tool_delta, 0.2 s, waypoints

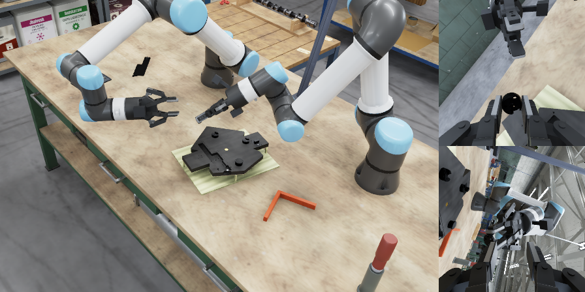R -124 849 1207, 100 -7 4, -8 -94 34, 38. L -15 861 1177, -83 54 -14, 15 45 88, 25. Camera 1063, 3 64 77, 100 -4 0

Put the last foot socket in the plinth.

R531506461520489516500 L477499519476468504475
